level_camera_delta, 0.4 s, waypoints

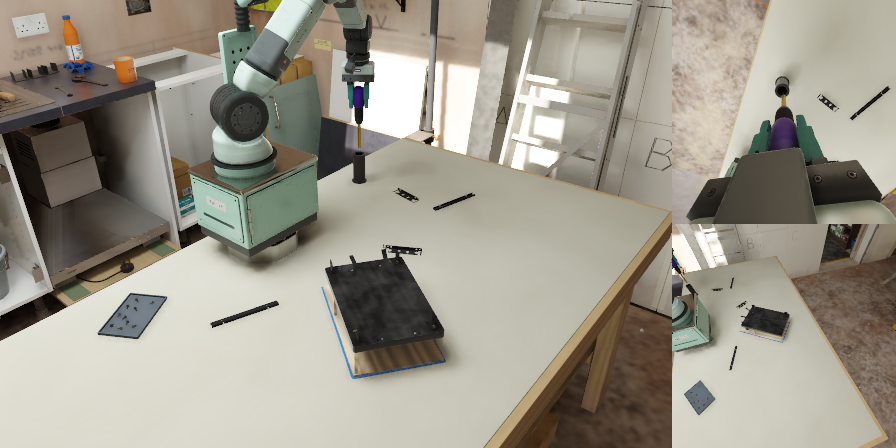R 51 575 1731, 0 100 0, 99 0 -12, 35. Camera 838, -2 50 87, 100 3 0

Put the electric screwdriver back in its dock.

R498516507500500500490
